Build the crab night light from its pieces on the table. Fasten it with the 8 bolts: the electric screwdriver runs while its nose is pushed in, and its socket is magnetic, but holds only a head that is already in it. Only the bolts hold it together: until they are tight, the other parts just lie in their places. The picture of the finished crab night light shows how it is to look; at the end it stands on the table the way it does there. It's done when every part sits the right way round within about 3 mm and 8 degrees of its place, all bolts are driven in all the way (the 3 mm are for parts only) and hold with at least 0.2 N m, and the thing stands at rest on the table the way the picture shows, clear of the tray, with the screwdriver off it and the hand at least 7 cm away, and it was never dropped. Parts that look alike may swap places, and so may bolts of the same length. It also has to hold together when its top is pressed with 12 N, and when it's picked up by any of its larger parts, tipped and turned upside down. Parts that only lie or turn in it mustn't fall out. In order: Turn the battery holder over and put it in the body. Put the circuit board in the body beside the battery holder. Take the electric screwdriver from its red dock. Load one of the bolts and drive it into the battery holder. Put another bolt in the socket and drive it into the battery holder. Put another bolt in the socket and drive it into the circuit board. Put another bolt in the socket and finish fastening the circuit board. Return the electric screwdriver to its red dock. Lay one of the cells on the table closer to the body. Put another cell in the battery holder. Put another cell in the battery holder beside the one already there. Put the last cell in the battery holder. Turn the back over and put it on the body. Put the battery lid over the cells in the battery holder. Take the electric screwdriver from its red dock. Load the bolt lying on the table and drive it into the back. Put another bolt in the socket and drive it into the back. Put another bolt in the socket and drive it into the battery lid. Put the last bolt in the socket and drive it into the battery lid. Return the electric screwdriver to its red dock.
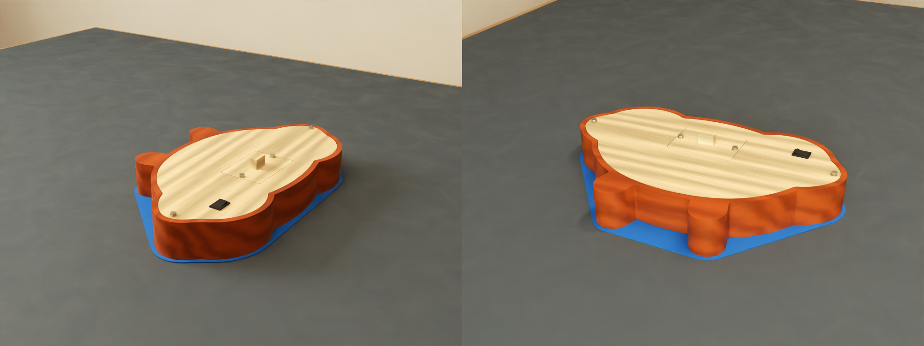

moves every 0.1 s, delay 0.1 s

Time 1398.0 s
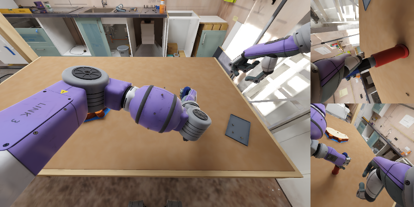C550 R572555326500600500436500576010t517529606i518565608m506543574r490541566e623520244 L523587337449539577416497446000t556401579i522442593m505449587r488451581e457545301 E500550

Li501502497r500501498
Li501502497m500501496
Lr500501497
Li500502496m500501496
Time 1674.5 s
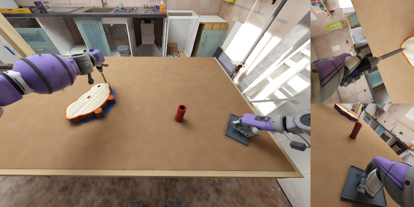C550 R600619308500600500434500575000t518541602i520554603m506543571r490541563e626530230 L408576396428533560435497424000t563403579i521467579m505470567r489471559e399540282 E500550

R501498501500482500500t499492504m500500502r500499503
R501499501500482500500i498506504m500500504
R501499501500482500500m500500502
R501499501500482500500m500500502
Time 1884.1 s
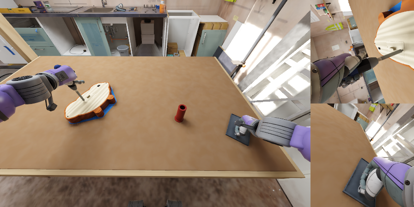C550 R599620309499600500556500583000t518539606i519552608m507544567r490542560e625536234 L389576357429537560435497424000t564403579i521470574m505472562r489473554e376534246 E500550

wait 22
R500498500t500506497i501494496
R499494500t501511494i502489493 L500502499
R498489500t502516490i503485489m500500498r500500499 L500503499
R495486501m500500497r500501498 L500504500
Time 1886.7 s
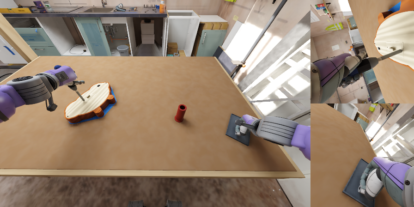C550 R598618309499600500556500583000t517539606i519552608m507544567r490542560e625535234 L389576357429537560435497424000t564403579i521470574m505472562r489473554e376534246 E500550

R489483503r500501497 L500505500
R481478505500499499500i503485489m500501498 L500507500
R475474506500497499500m500501498 L500507500
R474474508501494499500
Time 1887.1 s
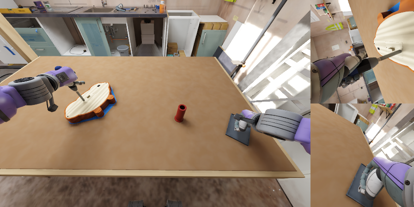C550 R592609311500600500555500584000t517539607i519551608m507544564r490543557e625535235 L389577357429537560435497424000t564403579i521470574m505472562r489473554e376535246 E500550

R474477511502490498500
R476481514502487497500r500501499
R477483516503484496500e498503512
R477485516504482496500 L501505500
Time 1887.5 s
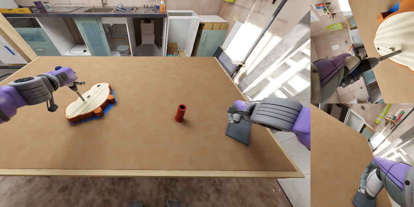C550 R582600316503600503541495591000t517539607i519551608m507545563r490543556e624537239 L389577357429537560435497424000t564403579i521470574m505472562r489473554e376535246 E500550

R478485515504483496500
R479486515503483496500 L500505500
R478485516503483496500
R478485516504483496500
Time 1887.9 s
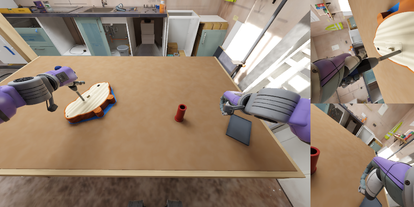C550 R572593322508599510515489598000t517539607i519551608m507545563r490544556e623538244 L389577357429537560435497424000t564403579i521470574m505472562r489473554e376535246 E500550

R478485516504483497500
R479485515504483497500
R479484515504483496500
R478485515503483496500
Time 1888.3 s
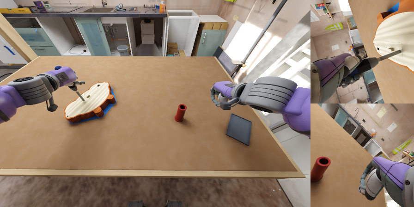C550 R564587329510598517492483598000t517539607i519551608m507545563r490544556e621539249 L389577357429537560435497424000t564403579i521470574m505472562r489473554e376535246 E500550

R478484516503482496500
R478483515504483496500
R478482516504483496500e494496516
R478483516504483496500
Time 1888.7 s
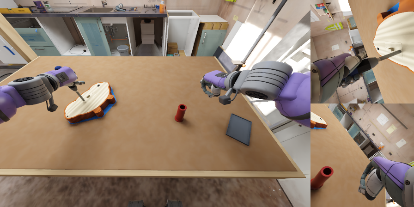C550 R553579336510596526462480590000t517539607i519551608m507545563r490544556e618540255 L389577357429537560435497424000t564403579i521470574m505472562r489473554e376535246 E500550

R479485514504483497500
R478488512503482497500
R478492508503483496500
R479497502504483496500
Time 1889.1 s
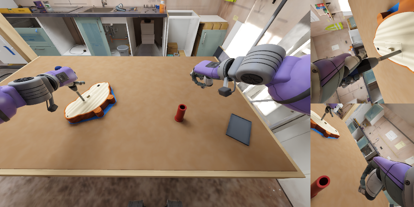C550 R544573341508594533441478578000t517539607i519551608m507545563r490544556e615539262 L389577357429537560435497424000t564403579i521470574m505472562r489473554e376535246 E500550

R480500497504483496500
R480502494503483496500 L501505499
R480503493503483497500
R479503493504482497500 L500506500
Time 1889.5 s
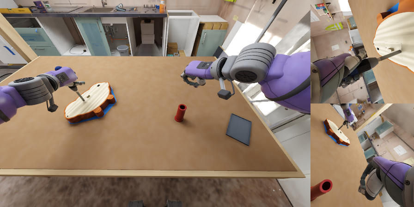C550 R535572341505592539422479560000t517539607i519551608m507545563r490544556e613539266 L389577357429537560435497424000t564403579i521470574m505472562r489473554e376535246 E500550

R478502494504483496500
R478502494503483496500
R479503495503483496500
R480503495503483496500e493497510
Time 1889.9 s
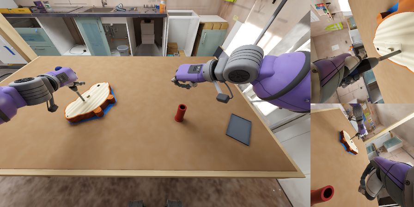C550 R525573338499589545407482533000t517539607i519551608m507545563r490544556e611540269 L389577357429537560435497424000t564403579i521470574m505472562r489473554e376535246 E500550

R479503494503483496500
R479503494503483496500
R478504493503482496500
R478503494503482496500
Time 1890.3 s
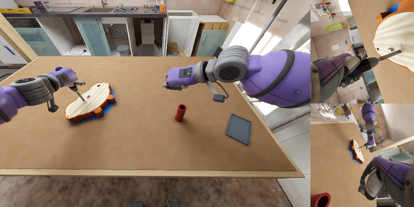C550 R515575335492587549401487507000t517539607i519551608m507545563r490544556e607540274 L389578357429537560435497424000t564403579i521470574m505472562r489473554e376535247 E500550

R479502494503483496500
R480502494504483496500 L501505500
R480502494504483496500
R480502495503483496500 Li501499493
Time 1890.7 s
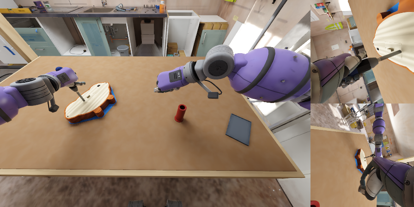C550 R506576332484585550402493480000t517539607i519551608m507545563r490544556e602540279 L389578357429537559435497424000t564403579i520470574m505472561r489473553e376535247 E500550

R479503495503483496500e484498515
R479503495503483496500
R480502495503484496500
R482501495503485497500
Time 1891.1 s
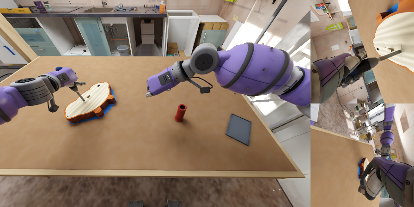C550 R497577330476584549410501456000t517539607i519551608m507545563r490544556e595540286 L389578357429537560435497424000t564403579i521470574m505472561r489473553e376535247 E500550

R484501496503487497500
R488502497502491498500
R493501499501495499500
R497501500
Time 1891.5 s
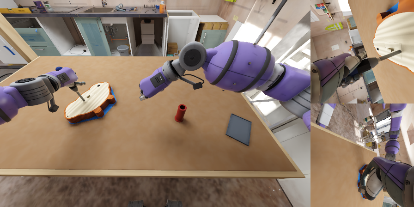C550 R491577328471583548419505441000t517539607i519551608m507545563r490544556e589541290 L389578357429537560435497424000t564403579i521470574m505472561r489473553e376535247 E500550

hold
hold
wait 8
R500500500500499499500
hold
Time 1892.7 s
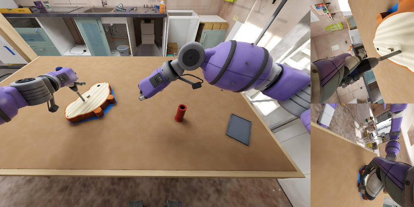C550 R490577328471583548420506441000t517539607i519551608m507545563r490544556e588541291 L389578357429537560435497424000t564403579i521470574m505472561r489473553e376535247 E500550

R499500500500500500500
hold
hold
hold
hold
hold
hold
R500500501
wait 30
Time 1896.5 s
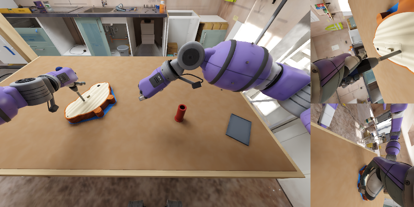C550 R490577328471583548420506440000t517539607i519551608m507545563r490544556e588541291 L389578357429537560435497424000t564403579i521470574m505472561r489473553e376535247 E500550

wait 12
L500503500
L500496500
L501489500
L504483500
L510476500500501499500
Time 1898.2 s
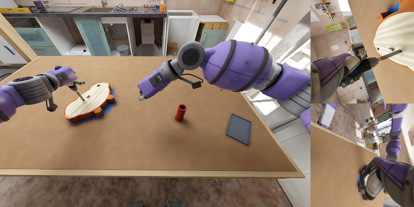C550 R490577328471583548420506440000t517539607i519551608m507545563r490544556e588541290 L389577357429538559435496424000t564403579i521470574m505472561r489473553e376534246 E500550

L518477501499502498500e501492504
L526479504498504496500
L535485506496508492500
L540492505495511490500
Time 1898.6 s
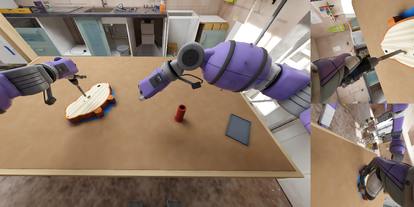C550 R490578328471583548420506440000t517539607i519551608m507545563r490544556e588541291 L397567358432539562432498427000t564403579i521470574m505472562r489473554e376532248 E500550

L541491505495512489500
L541491506495513488500
L542491507494513488500e505492515
L541493507494512489500
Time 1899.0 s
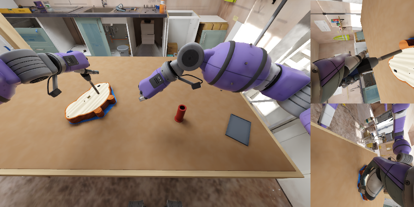C550 R490578328471583548420506440000t517539607i519551608m507545563r490544556e588541291 L413565361448552568422503438000t564403579i521470574m505472562r489473554e378531253 E500550

L541492506495513489500
L541492505495513488500
L540491506494513489500
L540492507494512489500
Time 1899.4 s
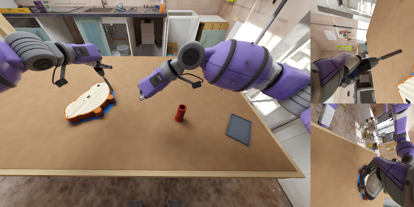C550 R490577328471583548420506440000t517539607i519551608m507545563r490544556e588541290 L434561364474565571412514455000t564403579i521470574m505472562r489473554e381528260 E500550

L541492507495512488500e513492521
L541492506495513488500
L540491506495513489500
L541493506494513489500
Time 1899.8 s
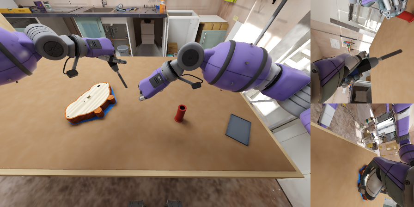C550 R490578328471583548420506440000t517539607i519551608m507545563r490544556e588541290 L452558367498573569408526470000t564403579i521470574m505472562r489473554e387526269 E500550

L541493506494512489500
L538495506495511490500
L532498503496509492500
L524502499497506494500
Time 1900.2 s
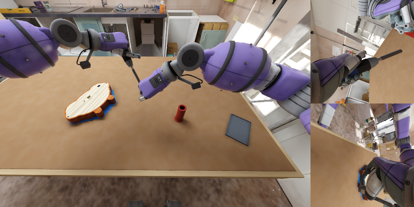C550 R490578328471583548420506440000t517539607i519551608m507545563r490544556e588541290 L471556370522576561409538484000t564403579i521470574m505472562r489473554e395531279 E500550

L516506496498504496500
L511509493
L508510492e498499499
L506509493
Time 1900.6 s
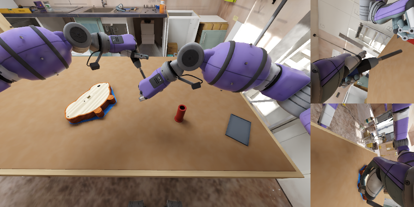C550 R490578328471583548420506440000t517539607i519551608m507545563r490544556e588541290 L479558368530576557411543489000t564403579i521470574m505472562r489473554e398535282 E500550

L503504496
hold
hold
hold
hold
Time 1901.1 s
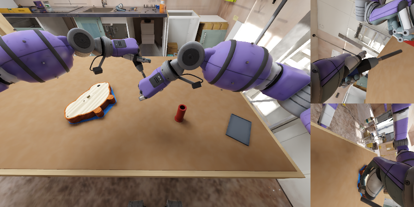C550 R490577328471583548420506440000t517539607i519551608m507545563r490544556e588541290 L481560366530576557411544489000t564403579i521470574m505472562r489473554e398534281 E500550

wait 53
R503502505
R506504510
R508506514
R508506516
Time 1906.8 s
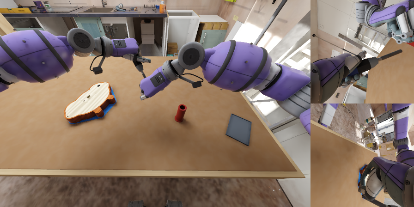C550 R491578330471583548420506440000t517539607i519551608m507545563r490544556e588541290 L481560366530576557411544489000t564403579i521470574m505472562r489473554e398534281 E500550

R507506514
R505504510
R502501506
R500498504
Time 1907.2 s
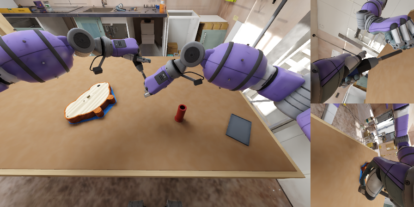C550 R494580335471583547420506440000t517539607i519551608m507545563r490544556e587543290 L481560366530576557411544489000t564403579i521470574m505472562r489473554e398534281 E500550

R499497502
hold
hold
hold
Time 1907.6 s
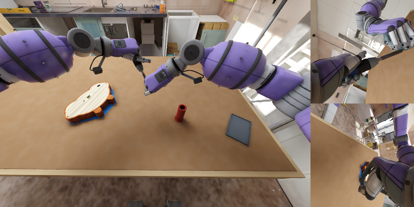C550 R494580337471583548420506440000t517539607i519551608m507545563r490544556e587543291 L481560366530576557411544489000t564403579i521470574m505472562r489473554e398534281 E500550

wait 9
R499500500
R499499500
hold
hold
R499500500
hold
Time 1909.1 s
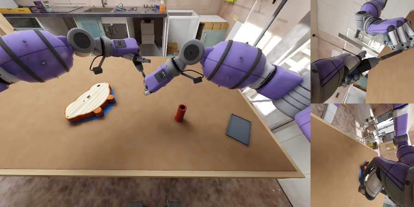C550 R494580337471583548420506440000t517539607i519551608m507545563r490544556e587543291 L481560366530576557411544489000t564403579i521470574m505472562r489473554e398534281 E500550

R500499501
R500499501
hold
R500499500
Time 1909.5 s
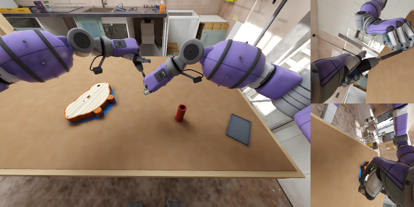C550 R494579337471583548420506440000t517539607i519551608m507545563r490544556e586543291 L481560366530576557411544489000t564403579i521470574m505472562r489473554e398534281 E500550

hold
R500499500
hold
R499499501
hold
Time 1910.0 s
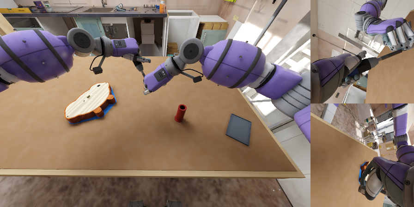C550 R494579337471583548420506440000t517539607i519551608m507545563r490544556e586542291 L481560366530576557411544489000t564403579i521470574m505472562r489473554e398534281 E500550

R500500499
hold
hold
hold
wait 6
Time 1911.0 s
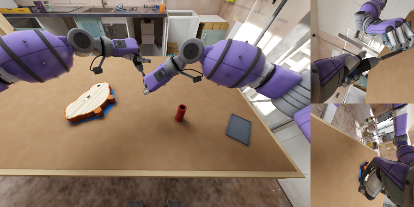C550 R493579337471583547420506440000t517539607i519551608m507545563r490544556e586542291 L481560366530576557411544489000t564403579i521470574m505472562r489473554e398534281 E500550

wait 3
R500500500501501499500
R499500500503504497500
R499500500504507495500
R499499500505508494500
R499499499506509494500
